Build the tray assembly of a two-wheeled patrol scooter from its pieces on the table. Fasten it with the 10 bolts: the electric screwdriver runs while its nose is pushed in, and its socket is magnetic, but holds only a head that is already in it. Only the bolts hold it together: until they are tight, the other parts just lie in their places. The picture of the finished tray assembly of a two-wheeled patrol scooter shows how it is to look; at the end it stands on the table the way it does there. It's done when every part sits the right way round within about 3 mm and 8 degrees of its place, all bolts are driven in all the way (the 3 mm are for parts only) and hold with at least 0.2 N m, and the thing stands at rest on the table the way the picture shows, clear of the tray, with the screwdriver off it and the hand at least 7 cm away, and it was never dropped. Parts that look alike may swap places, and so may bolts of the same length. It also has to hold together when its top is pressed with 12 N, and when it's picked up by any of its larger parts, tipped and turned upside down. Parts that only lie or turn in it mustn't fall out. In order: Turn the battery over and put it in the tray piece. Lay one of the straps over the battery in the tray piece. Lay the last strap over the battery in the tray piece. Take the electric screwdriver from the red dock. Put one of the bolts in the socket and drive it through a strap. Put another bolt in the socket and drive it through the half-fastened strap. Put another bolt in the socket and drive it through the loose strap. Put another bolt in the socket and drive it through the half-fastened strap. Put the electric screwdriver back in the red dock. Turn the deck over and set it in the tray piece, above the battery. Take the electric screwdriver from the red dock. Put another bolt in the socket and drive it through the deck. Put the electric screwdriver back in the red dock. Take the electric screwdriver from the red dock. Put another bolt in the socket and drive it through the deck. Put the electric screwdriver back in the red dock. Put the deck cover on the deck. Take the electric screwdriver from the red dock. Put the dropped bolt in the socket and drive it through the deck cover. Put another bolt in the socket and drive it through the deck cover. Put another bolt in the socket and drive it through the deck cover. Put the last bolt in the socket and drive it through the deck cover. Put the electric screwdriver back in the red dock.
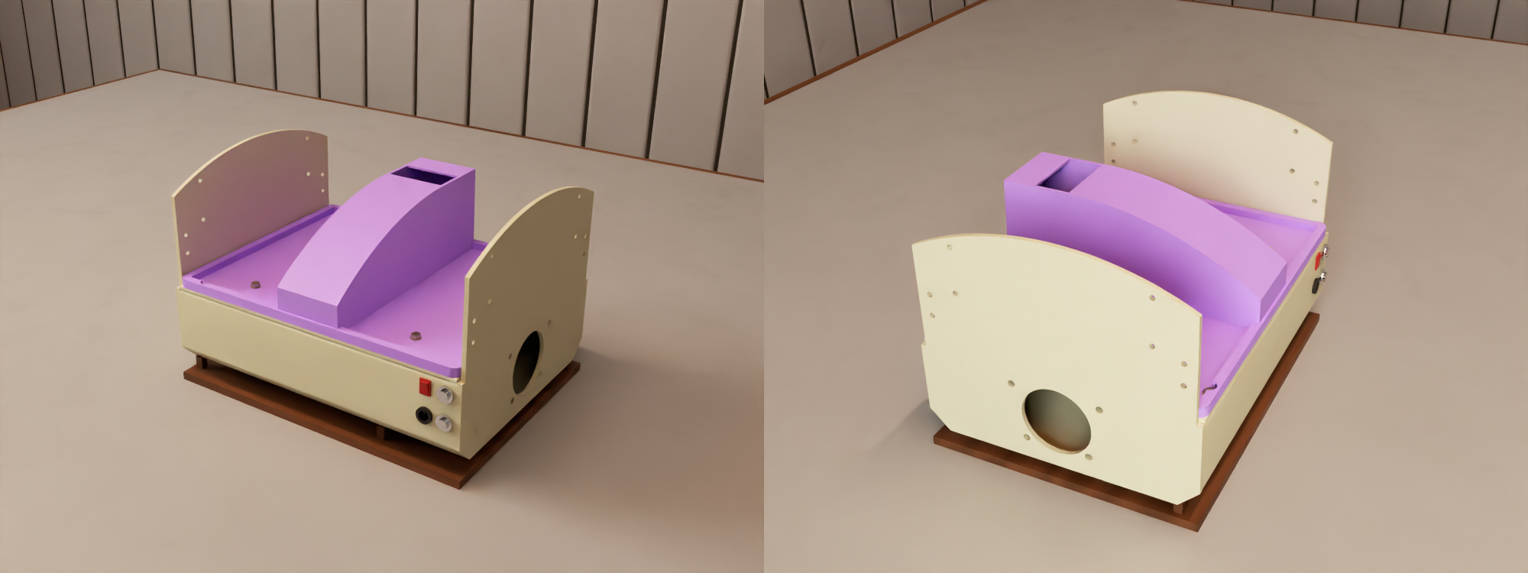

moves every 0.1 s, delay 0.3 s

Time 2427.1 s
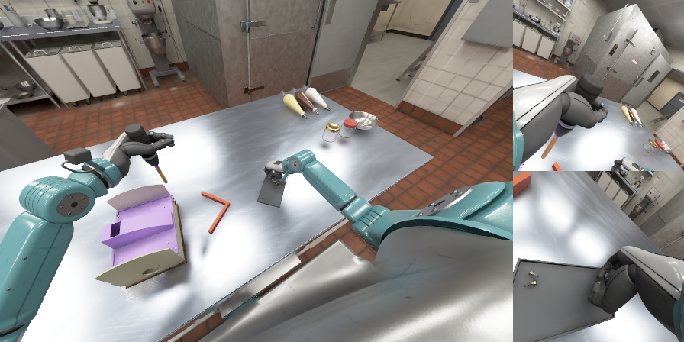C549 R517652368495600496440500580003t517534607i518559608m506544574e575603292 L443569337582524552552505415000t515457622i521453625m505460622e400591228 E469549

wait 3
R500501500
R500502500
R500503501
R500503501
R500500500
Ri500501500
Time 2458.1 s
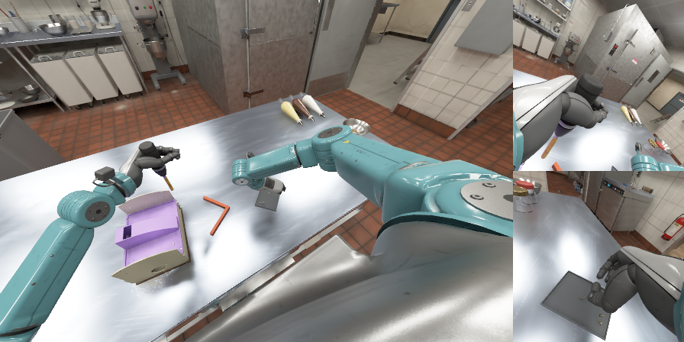C549 R517651356504591541597506478002t518534607i519560608m506543574e548571331 L441585342582524552552505415000t515457622i521453625m505460622e401593227 E469549

R503506499504470499500e514492502
R502508498504473499500
R500511499503481500500
R500515500502491500500
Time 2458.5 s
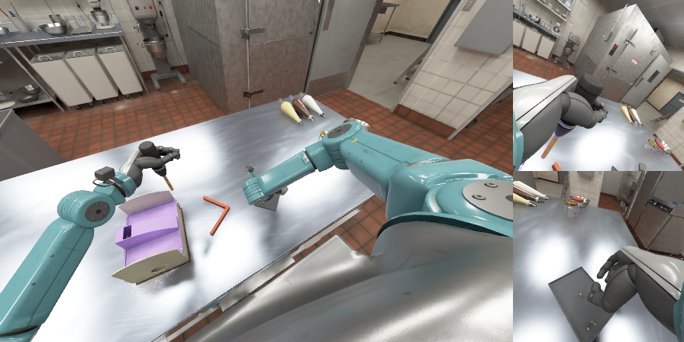C549 R517653356486588545597503524002t518534607i519560608m506543574e556569331 L441585342582524552552505415000t515457622i521453625m505460622e401593227 E469549

R500513501
R500506500
hold
hold
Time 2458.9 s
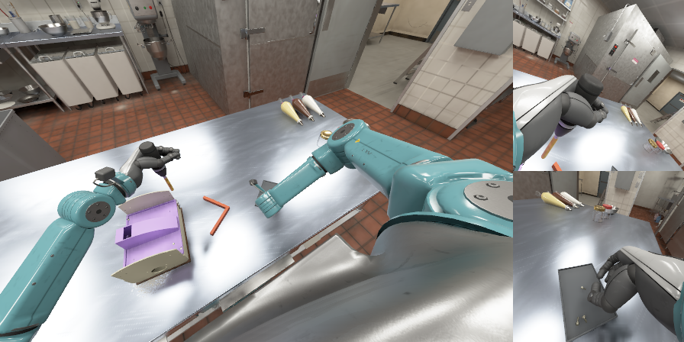C549 R517658355474586543586501551002t518534607i519560608m506543574e558569331 L441585342582524552552505415000t515457622i521453625m505460622e400593227 E469549

hold
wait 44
R498503505
R495507512
R493511513
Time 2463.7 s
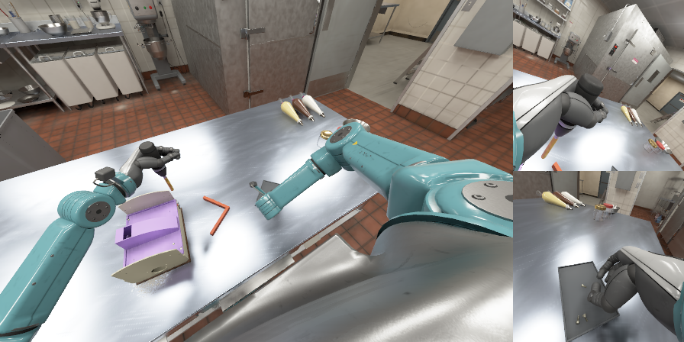C549 R517659355474586543586500551002t518534607i519560608m506543574e557570331 L441585342582524552552505415000t515457622i521453624m505460622e401593227 E469549

R494514509
R497514504
R499513501
R500508500
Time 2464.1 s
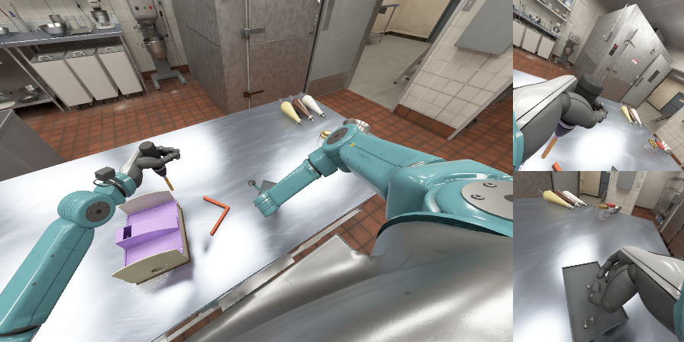C549 R516662359474586543586500551002t518534607i519560608m506543574e555571330 L441585342582524552552505415000t515457622i521453624m505460622e401593227 E469549

R500503500
hold
hold
hold
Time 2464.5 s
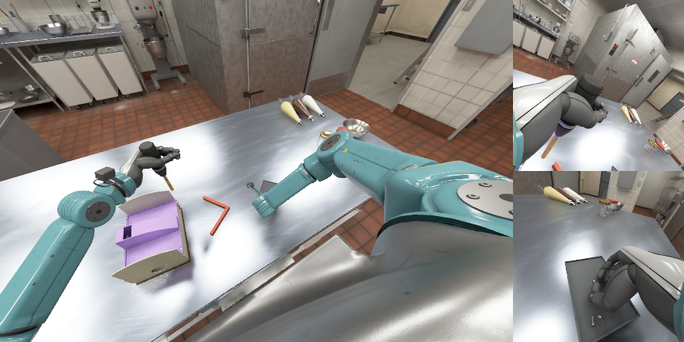C549 R514667360474586543586501551002t518534607i519560608m506543574e552575329 L441585342582524552552505415000t515457622i521453624m505460622e401593227 E469549

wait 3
R500502500
R500503500
R500504500
R500503500
R500500500
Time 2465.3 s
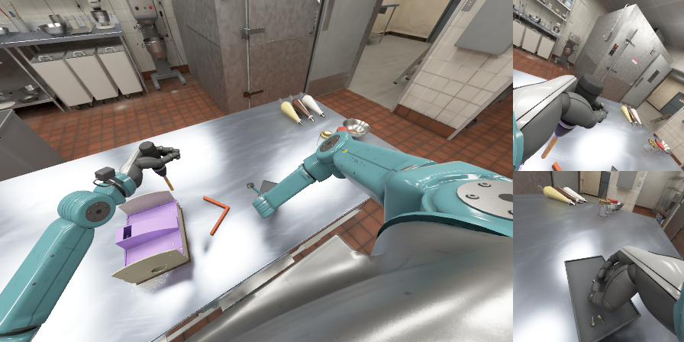C549 R515668360474586543586500550002t518534607i519560608m506543574e552575329 L441585342582524552552505415000t515457622i521453624m505460622e401593227 E469549

hold
R500500500t499500500
hold
hold
Rt499499500 Li496534477
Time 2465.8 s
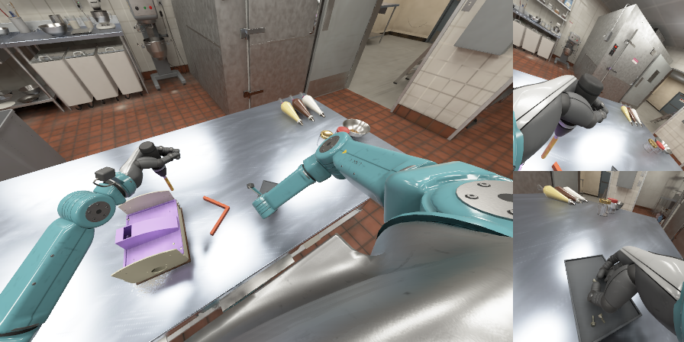C549 R515668360474586543586500550002t518535606i519560608m506543574e552575329 L441585342582524552552505415000t515457622i521453624m505460622e401593227 E469549

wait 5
R500501500
hold
hold
hold
hold
Rt500499501i499499500
hold
hold
Rt500500501
Rt500501500i500499500
R500502500t500503499i500497499m500500498
R500503500m500500497
Rt500503499m500500497
Ri500498499m500500497
Rm500500497
R499502500i500499500m500500497
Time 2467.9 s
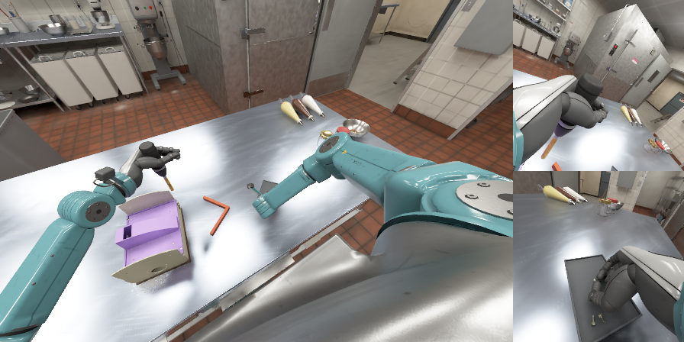C549 R515669360474586543586500550000t518536605i519557607m506543572e552575329 L441585342582524552552505415000t515456622i521452625m505460622e401593227 E469549

Rt500501500i500499500m500500497
R500502500m500500497
hold
Ri500499501m500501498
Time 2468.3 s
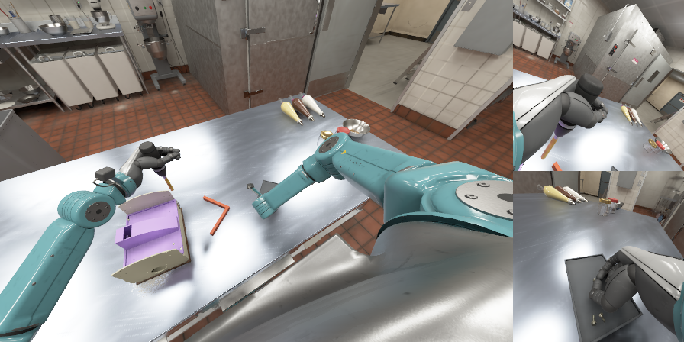C549 R514669360474586543586500551000t518539604i519555606m506544568e552576328 L441585342582524552552505415000t515456622i521452625m505460622e401593227 E469549

hold
Rt500501500
Ri500499500
hold
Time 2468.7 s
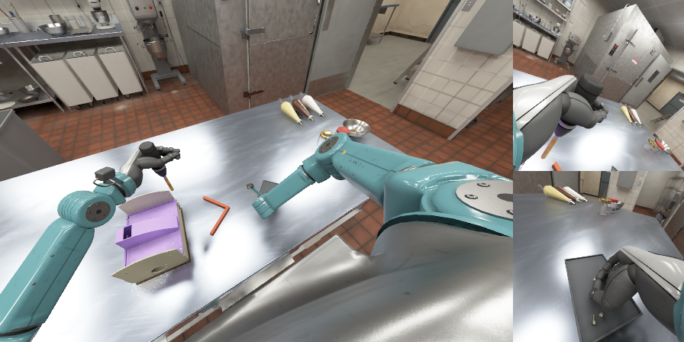C549 R514669360474586543586500550000t518539604i519554606m507544565e552576328 L441585342582524552552505415000t515456622i521452625m505460622e401593227 E469549

Rt500501500
R500502500
hold
hold
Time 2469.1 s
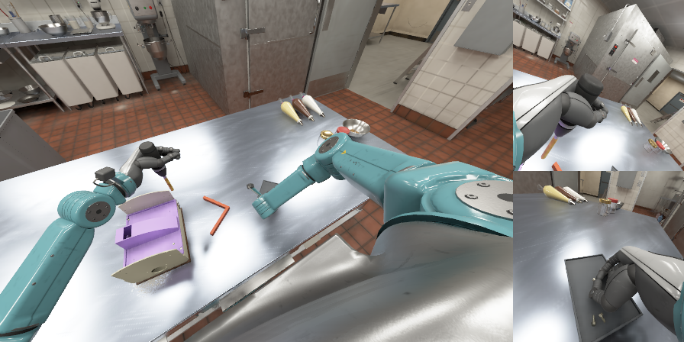C549 R514669360474586543586500550000t519539604i519554606m507545564e552576328 L441585342582524552552505415000t515456622i521452625m505460622e401593227 E469549

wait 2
R500502500499500499500
R500501500
hold
R501500500
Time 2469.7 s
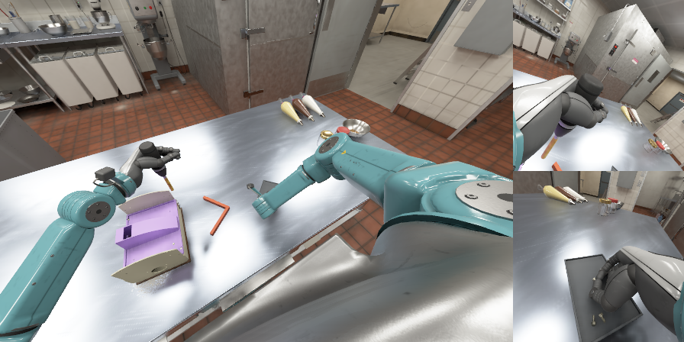C549 R514669360474586543586500551000t519540604i519554606m507545564e552576328 L441585342582524552552505415000t515456622i521452625m505460622e401593227 E469549

R501499500
Rt499501500
R500496500i500499500
R500493500
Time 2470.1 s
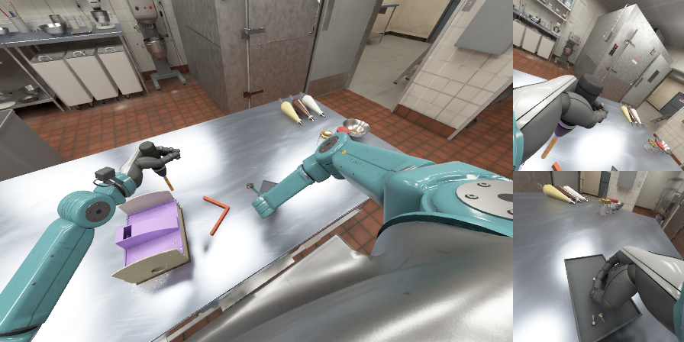C549 R515669360475587542586500551000t519540605i519554606m507545564e552575328 L441585342582524552552505415000t515456622i521452625m505460622e401593227 E469549

R500491500t500501500
R501492500t500502500i500498500
R500495500
hold
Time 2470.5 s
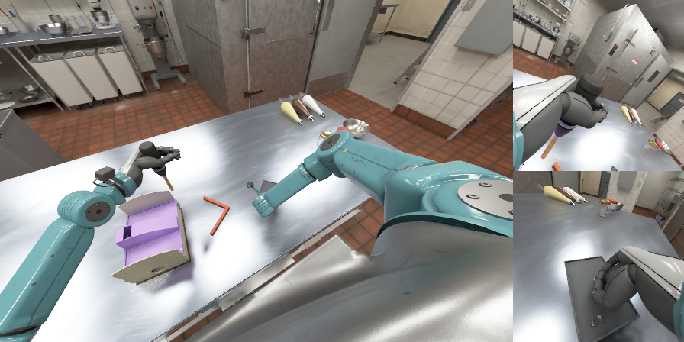C549 R515667360475587543586500551000t518540605i519554606m507545564e552574329 L441585342582524552552505415000t515456622i521452625m505460622e401593227 E469549

Rt501503499i501497499
hold
hold
hold
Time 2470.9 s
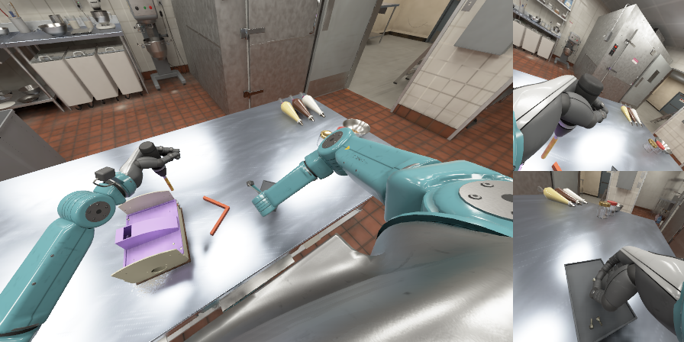C549 R515665360475587543586500550000t518540606i519553607m507545564e553573330 L441585342582524552552505415000t515457622i521452625m505460622e401593227 E469549

hold
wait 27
Rt501503498
hold
hold
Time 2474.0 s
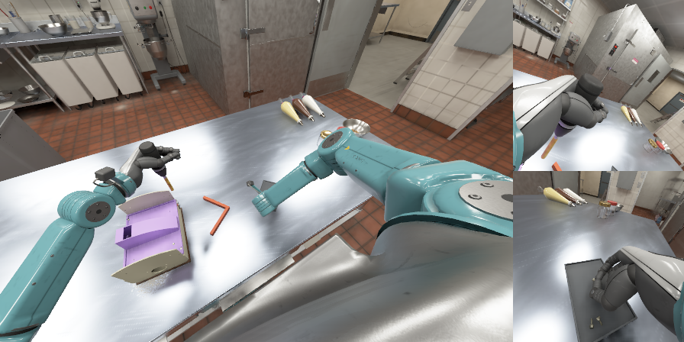C549 R515665360475587543586500550000t518540606i520553608m507545564e553573330 L441585342582524552552505415000t515457622i521453625m505460622e401593227 E469549

hold
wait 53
R500493500
R500481500
R497468499502499501500
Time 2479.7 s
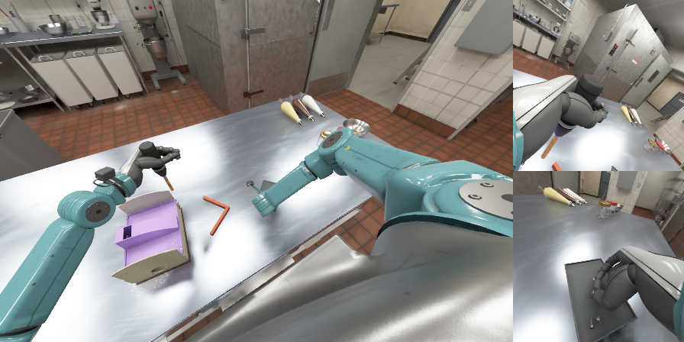C549 R515665360475587543586500550000t518540606i520553607m507545564e553573330 L441585342582524552552505415000t515457622i521453625m505460622e401593227 E469549

R491459498505497504500
R482456496509495507500
R473457494512494509500
R469459493514493511500
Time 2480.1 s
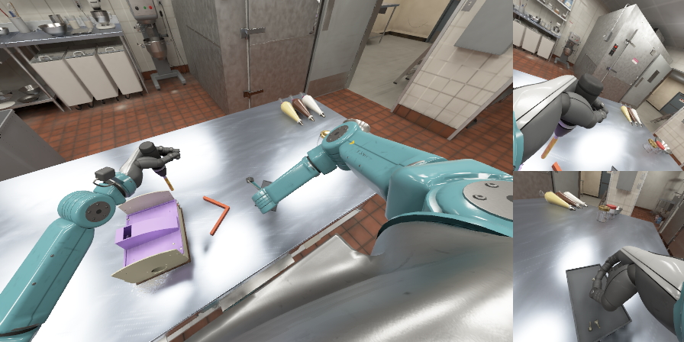C549 R514657360474586543586500551000t518540606i520553607m507545564e556569331 L441585342582524552552505415000t515457622i521453625m505460622e401593227 E469549

R469461492515493511500
R470461492516493511500
R469461491516493512500
R467462492515492512500
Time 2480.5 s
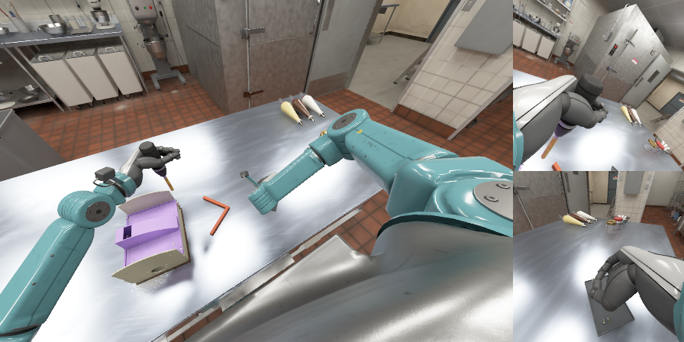C549 R503638358460574553581502558000t518540606i520553607m507545564e557563334 L441585342582524552552505415000t515457622i521453625m505460622e401593227 E469549

R465465493515492512500
R462472493514493513500
R458482492514493513500
R454490489513492513500 L505497502500502500500
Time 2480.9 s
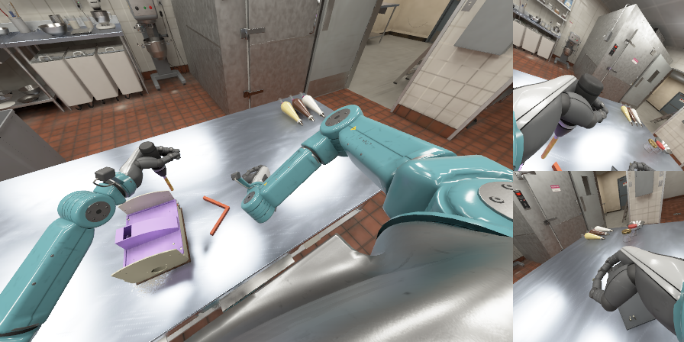C549 R490621355443553563574501567000t518540606i520553607m507545564e551561335 L441585342582524552552505415000t515457622i521453625m505460622e401593227 E469549

R450496488513492514500 L514492506500505500500
R452504489512492514500 L524486511500508500500
R458513492512492514500 L533482514500512500500
R471524495511492514500e484537475 L537479516500514500500
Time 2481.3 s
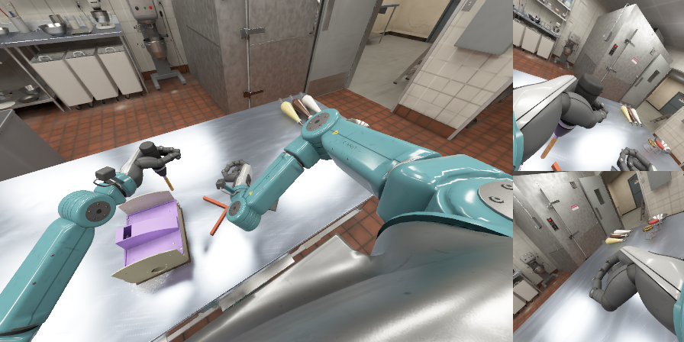C549 R474612353430531564568499574000t518540606i520553607m507545564e539564333 L441585342582524552552505415000t515457622i521453625m505460622e400593227 E469549

R485537499510493515500e499549469 L538477516500513500500
R497541501508494513500e504547467 L533480514500511500500
R501535501506495509500i500498499e503536470 L525486511499509501500
R502523500504497505500 L515491507500505501500
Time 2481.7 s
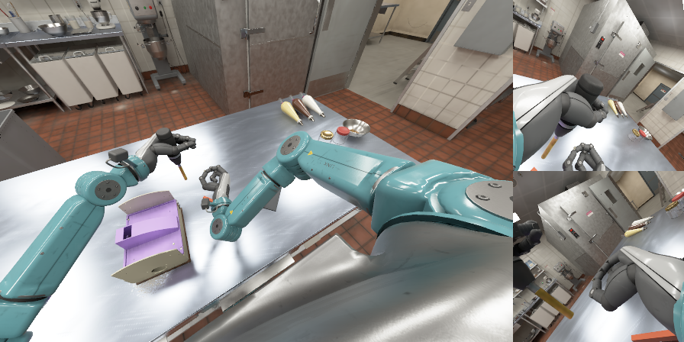C549 R453615348418501558558498582000t518540606i520553607m507545564e526575324 L455577347590523537537505407000t515457622i521453625m505460622e402586239 E469549

R502512500 L506496502500502500500
L501499500
hold
hold
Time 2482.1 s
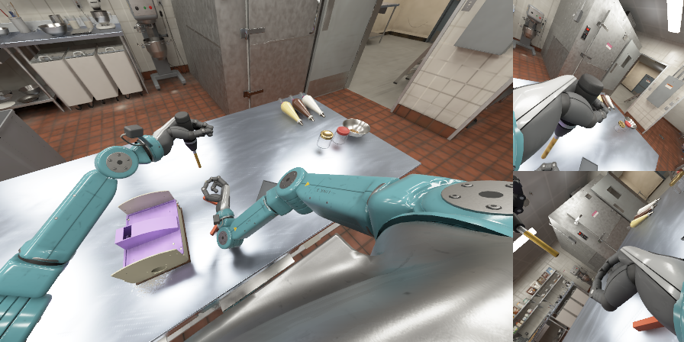C549 R451628348416483551552498585000t519540606i519553607m507545564e526591312 L466571351594523525524505403000t515457622i521453625m505460622e406581249 E469549

hold
hold
hold
hold
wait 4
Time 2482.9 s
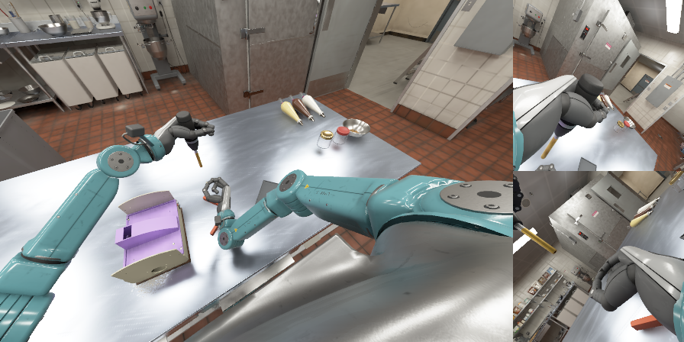C549 R452629348416483551552498585000t519540606i519553607m507545564e526591311 L467571351594522525524505403000t515457622i521453625m505460622e406581249 E469549

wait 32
L500504500500502501500
L501511499500505501500
L501517498500507501500
L501521498500509501500
L501522498500510500500
L501522497500510500500
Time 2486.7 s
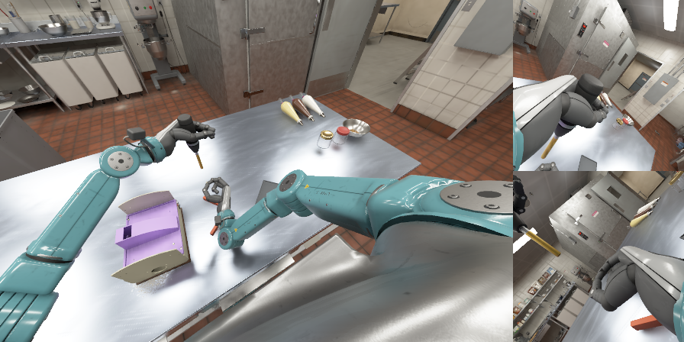C549 R452629348416483551552498585000t519540606i519553607m507545564e526591311 L467574351595523520520505402000t515457622i521453625m505460622e407582249 E469549

L501519497500509501500
L501515498500508501500
L501511499500505501500
hold
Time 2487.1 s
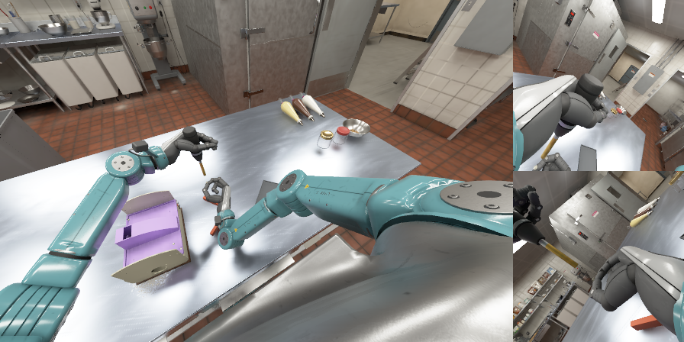C549 R452629348416483551552498585000t519540606i519553607m507545564e526591311 L467584349597522506505505400000t515457622i521453625m505460622e413585250 E469549

hold
hold
hold
hold
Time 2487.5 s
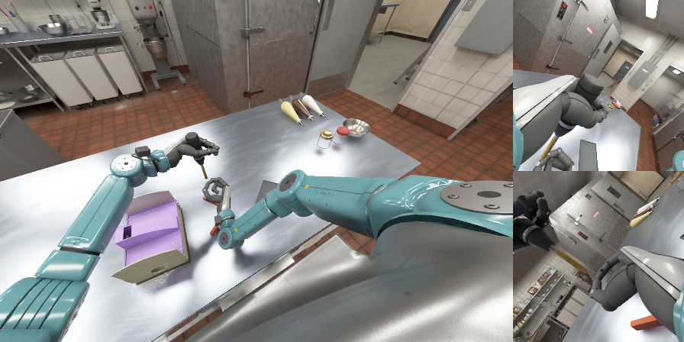C549 R452629348416483551552498585000t519540606i519553607m507545564e526591311 L468587349598522501499505400000t515457622i521453625m505460622e416585253 E469549

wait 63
L499503499
L498508497
L498510497
L499508499
R500499500 L500505500
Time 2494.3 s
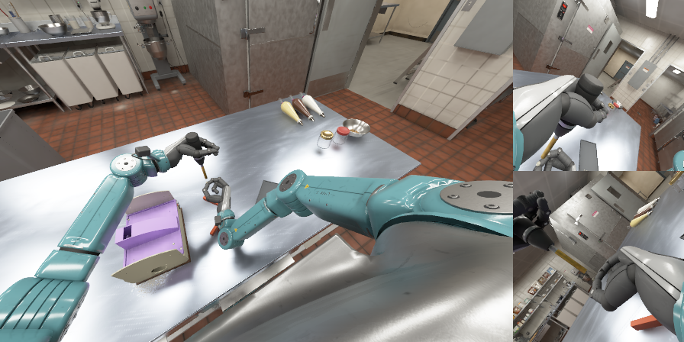C549 R452629348416483551552498585000t519540606i519553607m507545564e526591311 L468588349597522501500505400000t515457622i521453624m505460622e416585252 E469549

hold
L500501501
hold
L500499500i496534477
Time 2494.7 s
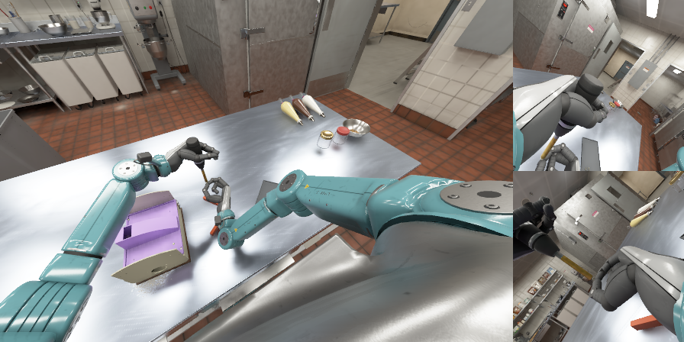C549 R452629348416483551552498585000t519540606i519553607m507545564e526591311 L467592348597522501500505400000t515457622i521453624m505460622e417586252 E469549

L500499499
hold
hold
L501500501
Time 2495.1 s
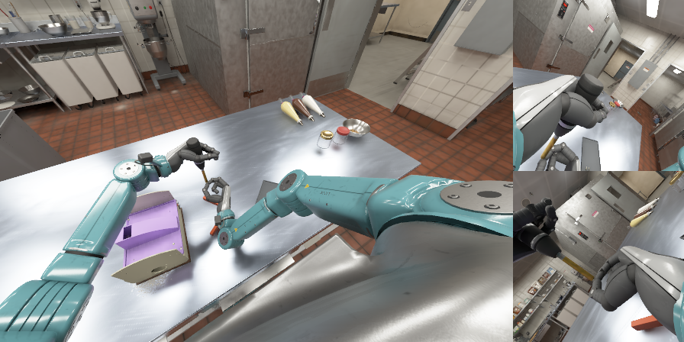C549 R452629348416483551552498585000t519540606i519553607m507545564e526591311 L467592348597522501500505400000t515456622i521453625m505460622e417586252 E469549

hold
L500499501
L499499501
L499499501
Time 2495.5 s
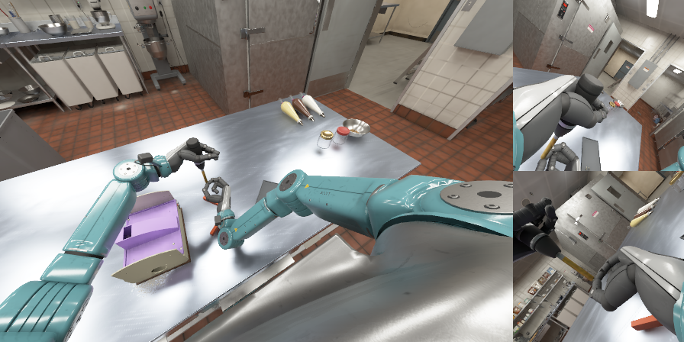C549 R452629348416483551552498585000t519540606i519553607m507545564e526591311 L467592348597522501500505400000t515456622i521452625m505460622e417586252 E469549

hold
hold
L499500499
L499500498
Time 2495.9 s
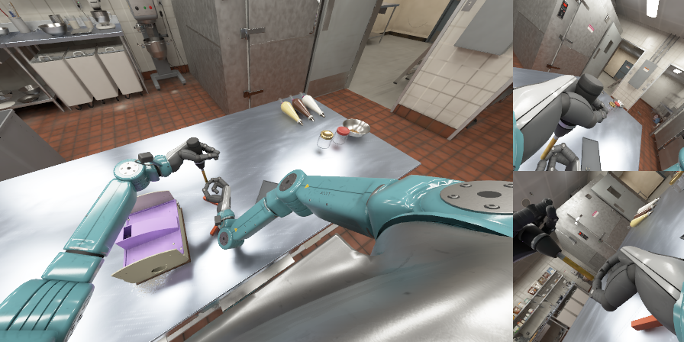C549 R452629348416483551552498585000t519540606i519553607m507545564e526591311 L467592348597522501500505400000t515456622i521452625m505460622e417586252 E469549

L500499498
hold
L501499500
hold
L501500501
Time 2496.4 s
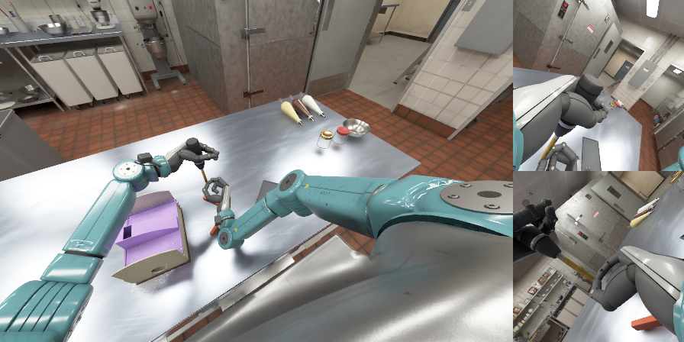C549 R452629348416483551552498585000t519540606i519553607m507545564e526591311 L467592348597522501500505400000t515456622i521452625m505460622e417586252 E469549

L500500502
hold
L499500501
L498500500
hold
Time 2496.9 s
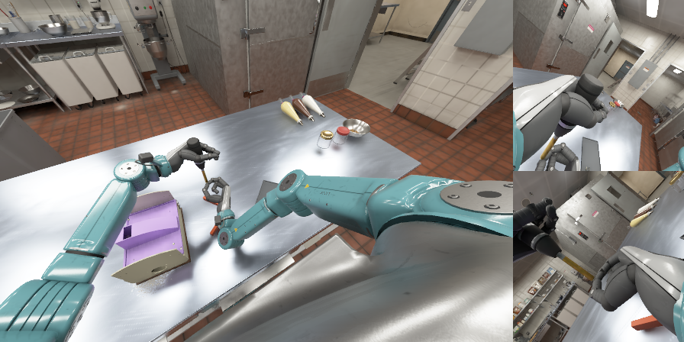C549 R452629348416483551552498585000t519540606i519553607m507545564e526591311 L467592348597522501500505400000t515456622i521452625m505460622e417586252 E469549

L499500499
L500500498
hold
L501500500
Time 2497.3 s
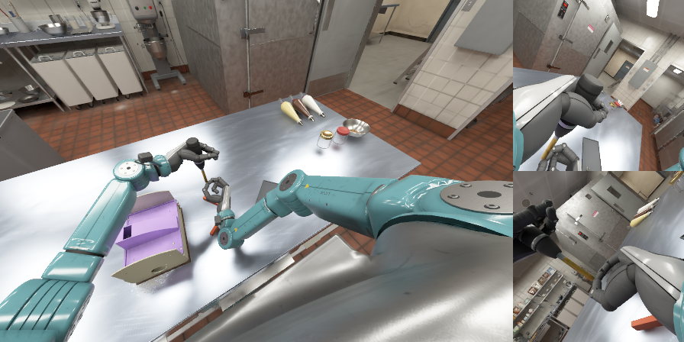C549 R452629348416483551552498585000t519540606i519553607m507545564e526591311 L467592348597522501500505400000t515456622i521452625m505460622e417586252 E469549

Rt501504498
L501500501
hold
L500496500
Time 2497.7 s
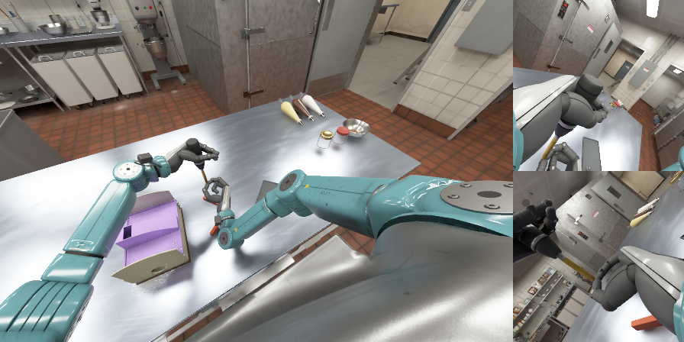C549 R452629348416483551552498585000t519540606i519553607m507545564e526591311 L467592348597522501500505400000t515456622i521452625m505460622e417586252 E469549

L499491500
L500487501
L503487503
R501501500t499502499 L503491503
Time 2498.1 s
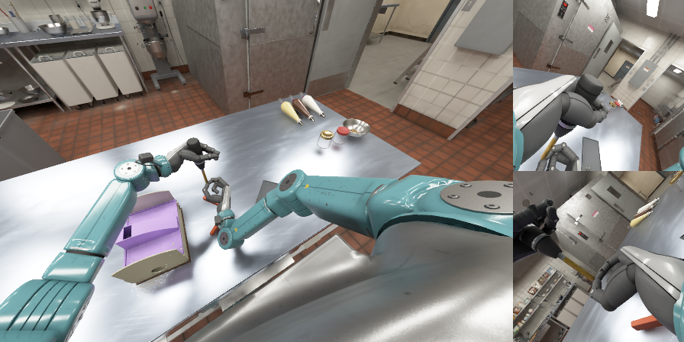C549 R452629348416483551552498585000t519540606i519553607m507545564e526591311 L467592348597523501500505400000t515456622i521452625m505460622e417586252 E469549

hold
R500499500 L499502499
R499499500i500497499
hold
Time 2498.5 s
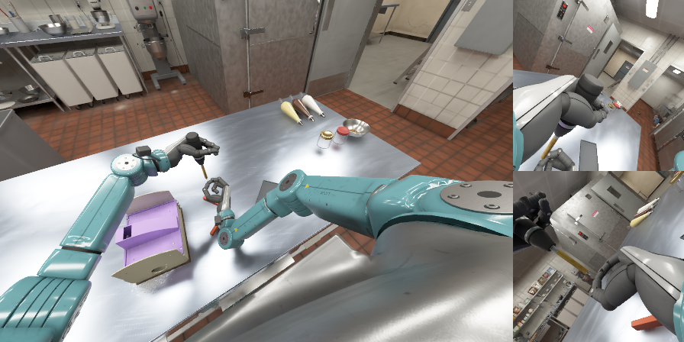C549 R452629348416483551552498585000t519541605i519553607m507545564e526591311 L468587349597522501500505400000t515456622i521452625m505460622e416585253 E469549

hold
Rt500503499
hold
hold
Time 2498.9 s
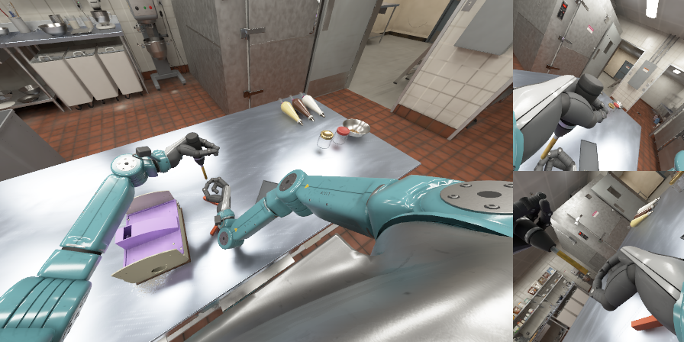C549 R452629348416483551552498585000t519541606i519552608m507545564e526591311 L468588349597522501500505400000t515456622i521452625m505460622e416585253 E469549

hold
hold
hold
hold
hold
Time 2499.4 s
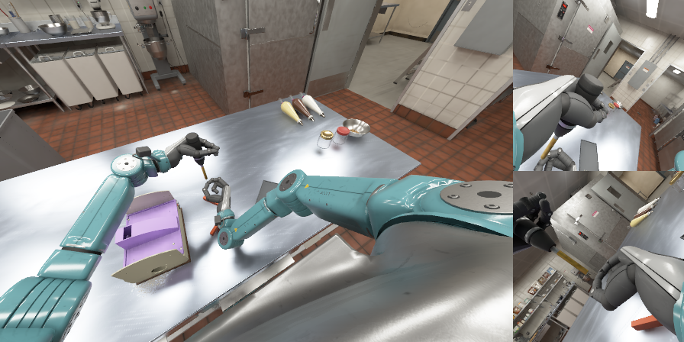C549 R452629348416483551552498585000t519541606i519552608m507544564e526591311 L468588349597522501500505400000t515456622i521452625m505460622e416585253 E469549

hold
hold
hold
hold
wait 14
